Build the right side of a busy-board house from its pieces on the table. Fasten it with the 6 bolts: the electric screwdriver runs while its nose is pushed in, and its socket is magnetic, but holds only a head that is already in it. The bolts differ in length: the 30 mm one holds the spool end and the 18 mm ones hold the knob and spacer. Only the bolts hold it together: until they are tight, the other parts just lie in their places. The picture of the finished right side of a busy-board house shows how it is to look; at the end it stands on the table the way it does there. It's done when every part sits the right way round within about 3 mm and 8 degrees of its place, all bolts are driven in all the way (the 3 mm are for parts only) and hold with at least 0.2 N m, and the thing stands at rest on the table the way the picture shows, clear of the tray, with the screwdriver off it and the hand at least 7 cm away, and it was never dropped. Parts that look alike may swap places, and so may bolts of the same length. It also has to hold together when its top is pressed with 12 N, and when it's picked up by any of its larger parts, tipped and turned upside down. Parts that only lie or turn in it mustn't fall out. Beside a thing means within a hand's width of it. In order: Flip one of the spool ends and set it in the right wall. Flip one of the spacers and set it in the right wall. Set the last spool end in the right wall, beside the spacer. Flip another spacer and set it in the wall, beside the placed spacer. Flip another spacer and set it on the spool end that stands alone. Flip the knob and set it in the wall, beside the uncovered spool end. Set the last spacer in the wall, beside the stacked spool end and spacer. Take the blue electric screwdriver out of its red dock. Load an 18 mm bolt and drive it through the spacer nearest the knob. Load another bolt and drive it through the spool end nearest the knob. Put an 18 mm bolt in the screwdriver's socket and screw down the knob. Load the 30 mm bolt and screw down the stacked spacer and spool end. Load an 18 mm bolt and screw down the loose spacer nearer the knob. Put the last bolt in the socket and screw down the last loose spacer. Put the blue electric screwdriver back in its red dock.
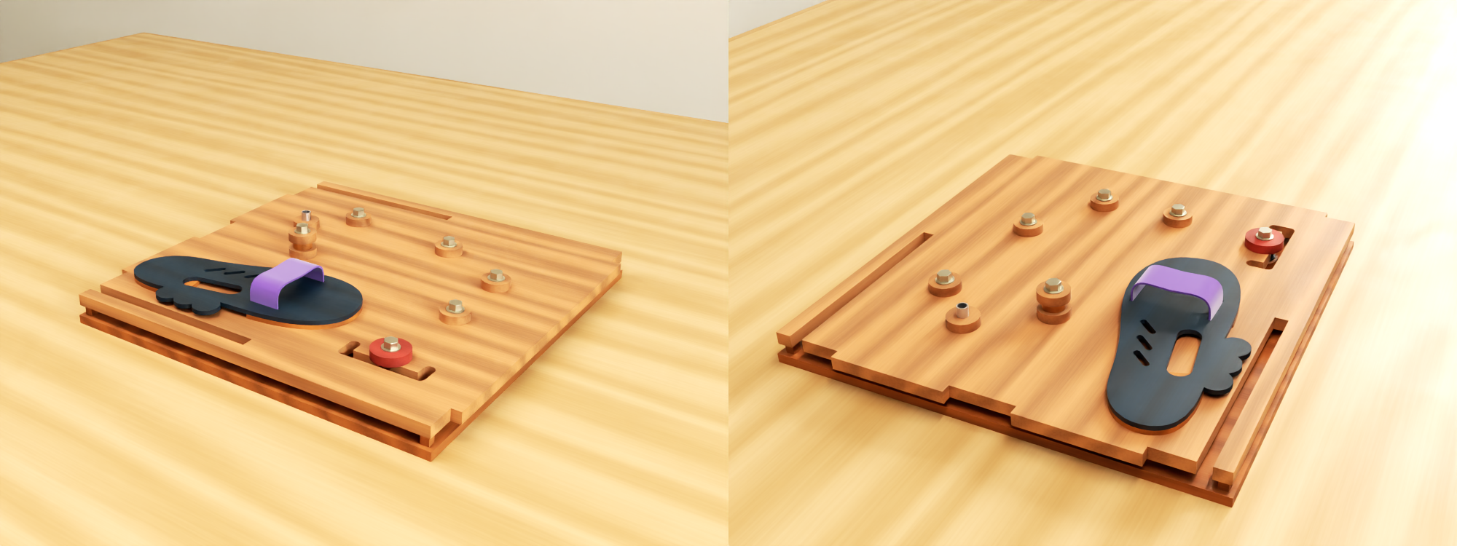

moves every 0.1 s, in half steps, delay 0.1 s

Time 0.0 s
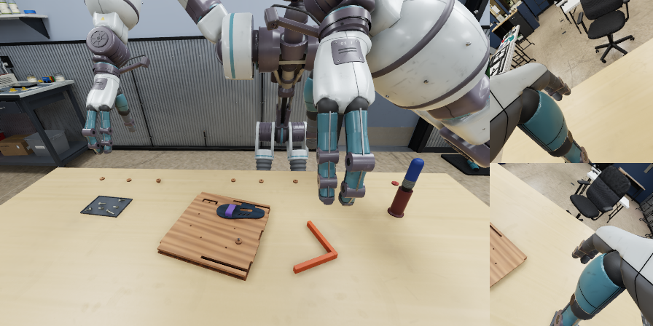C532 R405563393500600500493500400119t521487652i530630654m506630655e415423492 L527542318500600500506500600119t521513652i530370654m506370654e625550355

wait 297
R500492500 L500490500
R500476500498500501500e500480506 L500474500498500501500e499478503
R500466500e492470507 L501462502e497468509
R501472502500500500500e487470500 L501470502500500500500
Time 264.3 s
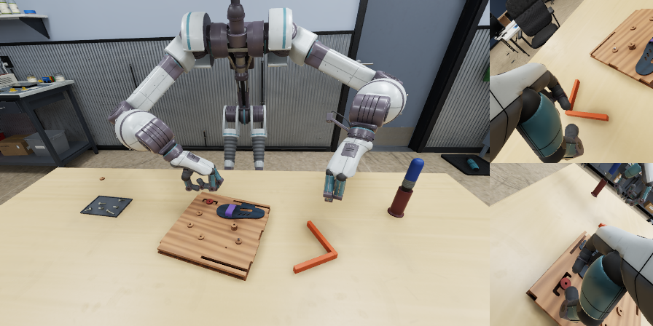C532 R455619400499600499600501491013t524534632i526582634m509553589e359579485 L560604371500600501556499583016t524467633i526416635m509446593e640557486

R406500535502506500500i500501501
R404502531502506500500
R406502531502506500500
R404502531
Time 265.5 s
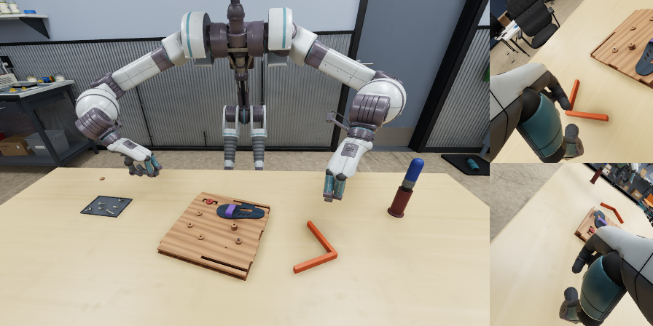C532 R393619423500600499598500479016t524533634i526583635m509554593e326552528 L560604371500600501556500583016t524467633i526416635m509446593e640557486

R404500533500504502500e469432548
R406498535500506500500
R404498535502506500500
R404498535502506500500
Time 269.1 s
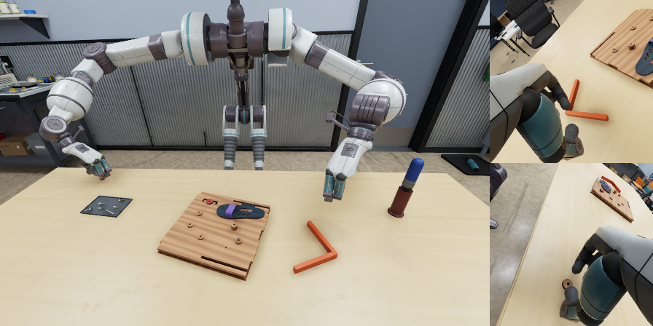C532 R334634445500600500595500467012t524535633i526581634m509554591e318525545 L560604371500600501556499583016t524467633i526416635m509446593e640557486

R502512504m500500496
R502512502t500499501i500502501m500500503
R502512500
R500510500t500498500
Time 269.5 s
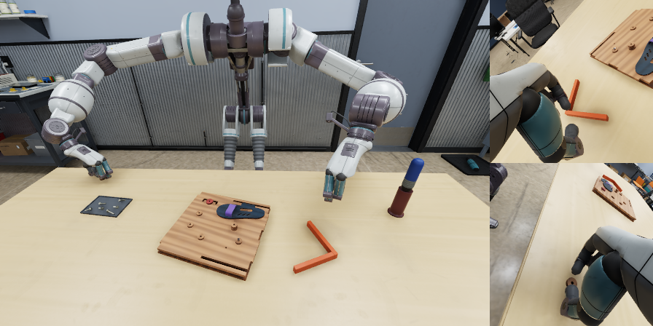C532 R334637445500600500595500467012t524536634i526581635m509554591e318527545 L560604371500600501556499583016t524467633i526416635m509446593e640557486

hold
R500504500
hold
R500504500
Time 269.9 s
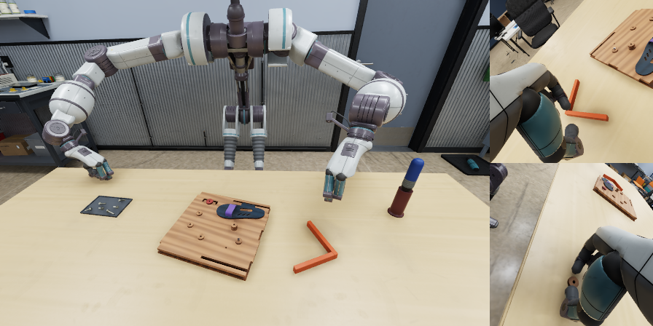C532 R334637445500600500595500467013t524535633i526582635m509554592e318528545 L560604371500600501556499583016t524467633i526416635m509446593e640557486

R500500500
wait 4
Ri499500500
hold
Rt500504500i500496500
Rt500505500
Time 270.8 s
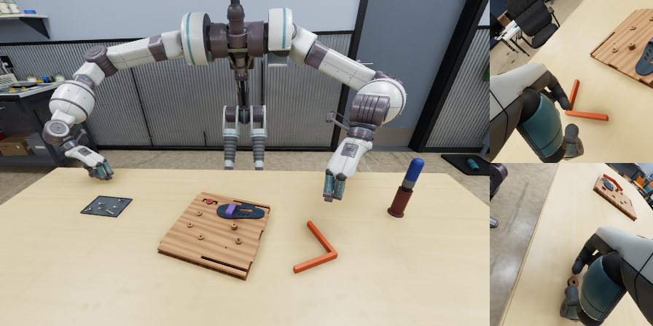C532 R334637445500600500595500467013t524535633i526582635m509554592e318527545 L560604371500600501556499583016t524467633i526416635m509446593e640557486

Ri500495500
Ri500495500
Ri501495500
Rt500501500i501495500
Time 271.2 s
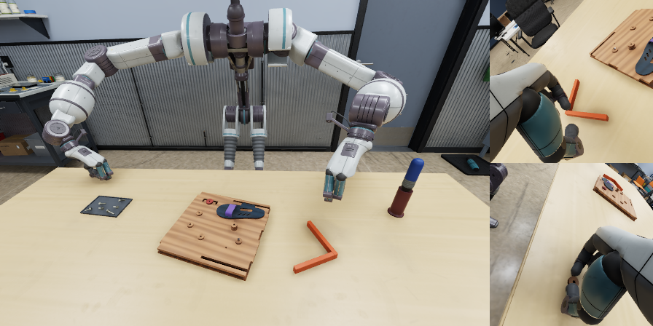C532 R334637445500600500595500467005t524540633i527575635m509554592e318528545 L560604371500600501556499583016t524467633i526416635m509446593e640557486

Rt500499500i500499500
Rt500501499i500499499m500500498
Rt500502498i500498498m500499496
Rt501504499i501496499
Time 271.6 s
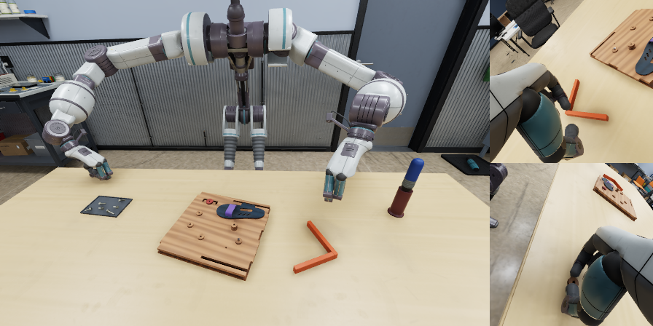C532 R334637445500600500595500467004t524539633i527574635m509554591e318527545 L560604371500600501556499583016t524467633i526416635m509446593e640557486

Rm500500496
Rm500500496
Rt500504499m500500496
Rm500500496
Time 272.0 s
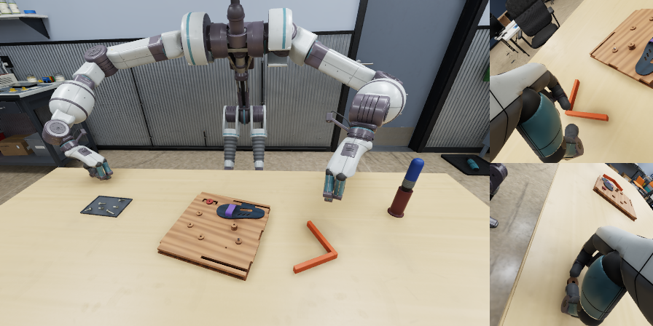C532 R334637445500600500595500467004t524539633i527573636m509554586e318527545 L560604371500600501556499583016t524467633i526416635m509446593e640557486

hold
Ri500497498m500501498
Rm500501498
Rm500501498
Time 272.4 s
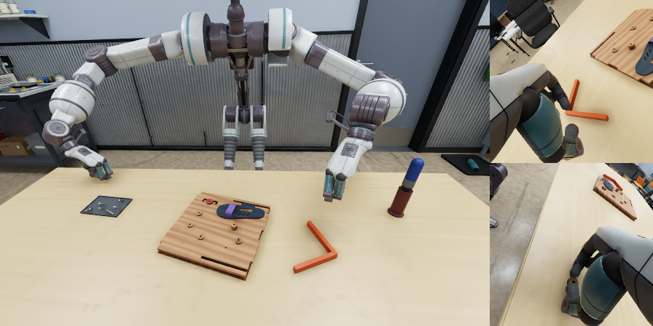C532 R334637445500600500595500467004t524539633i527574636m509554582e318527545 L560604371500600501556499583016t524467633i526416635m509446593e640557486

Rt501503499
hold
hold
R500494500
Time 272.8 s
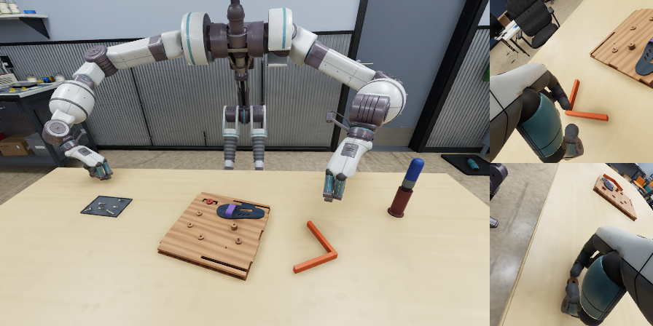C532 R334637445500600500595500467004t524539633i527574635m509555581e318527545 L560604371500600501556499583016t524467633i526416635m509446593e640557486

R500476500
R500452498
R506428494
R519422487
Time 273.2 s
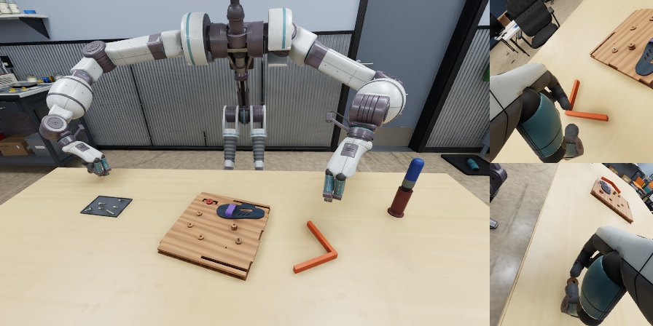C532 R335628445499600500595501467005t525539633i527574635m509555580e317519546 L560604371500600501556499583016t524467633i526416635m509446593e640557486

R544438469
R567464453
R578488446
R584500444
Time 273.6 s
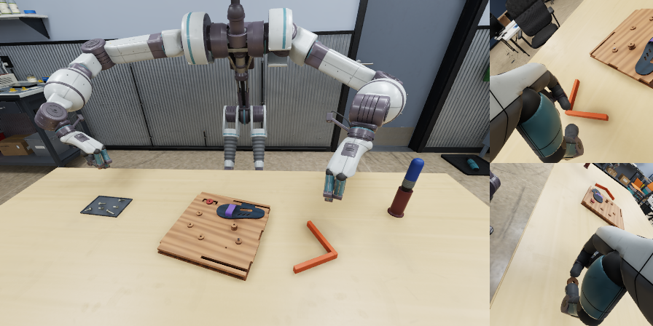C532 R348619436499600500595501467005t525539633i527573635m509555580e318524544 L560604372500600501556499583016t524467633i526416635m509446593e640557486

R586502444
R586500444
R586498444e521570454
R586498444
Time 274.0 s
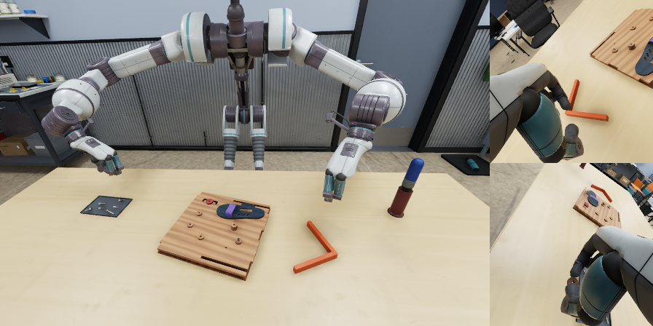C532 R366619424499600500594501467005t525539633i527573635m509555580e322543536 L560604371500600501556499583016t524467633i526416635m509446593e640557485

R588498444
R588500445
R588498442
R586498440
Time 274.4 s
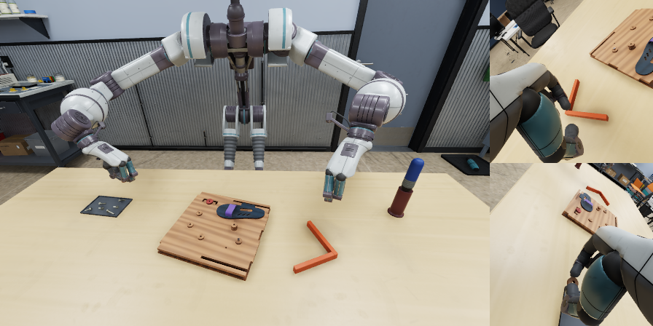C532 R385618411500600500594501467005t525539633i527573635m509555580e329557522 L560604371500600501556499583016t524467633i526416635m509446593e639557485

R584500440
R584500442e539538431
R586500444
R584498444
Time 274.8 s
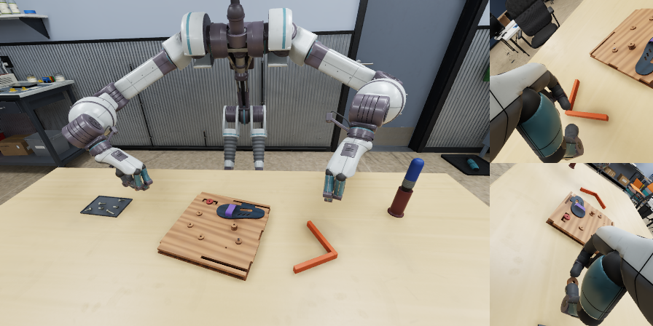C532 R404619398500600500594501467004t525539633i527573635m509555580e338566507 L560604371500600501556499583016t524467633i526416635m509446593e640557485

R584498444
R584498442t500504499
R586500442
R586500444t500504498i501496499
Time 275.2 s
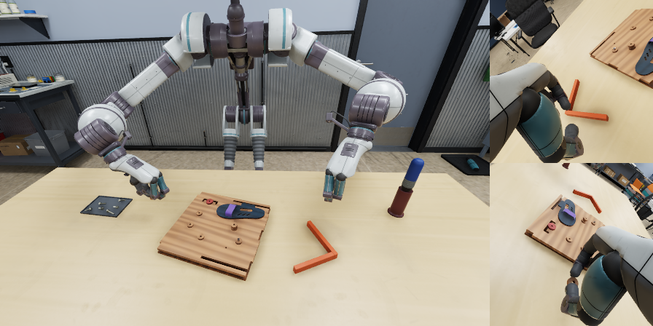C532 R423618385500600500594500467004t524539634i527573635m509555580e350573491 L560604371500600501556499583016t524467633i526416635m509446593e640557485

R586500446
R586498446
R586500446
R586502446e564502437
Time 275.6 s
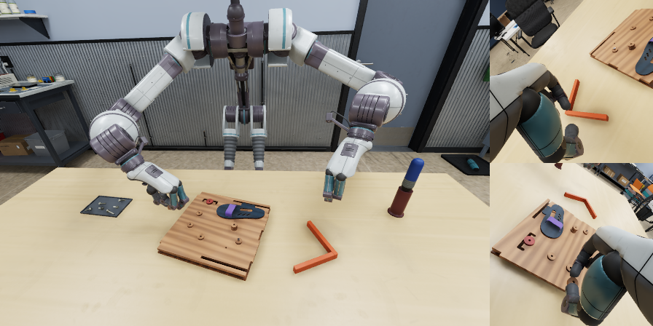C532 R441618373500600501594501467004t524539633i527573636m509555580e364576476 L560604371500600501556499583016t524467633i526416635m509446593e640557485

R588500446
R588498444
R588502446
R588502444
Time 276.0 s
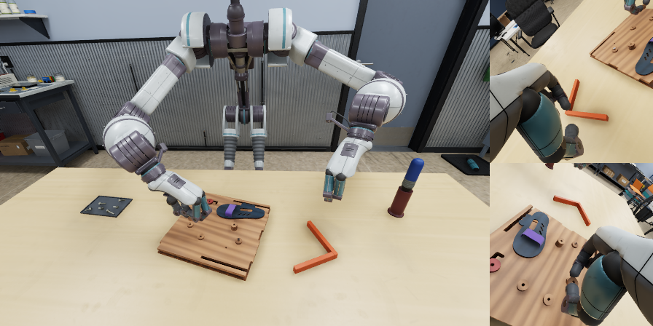C532 R461619361500600501594501467004t524539633i527573636m509555580e381576462 L560604371500600501556499583016t524467633i526416635m509446593e640557486

R590500441
R584506446
R569520453
R546532465
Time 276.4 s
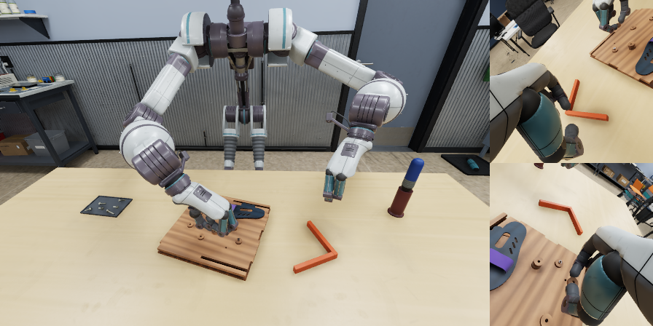C532 R479620349499600501595501467004t524539633i527573636m509555580e399574451 L560604371500600501556499583016t524467633i526416635m509446593e640557486

R519538483
R502532496
R496518500
hold
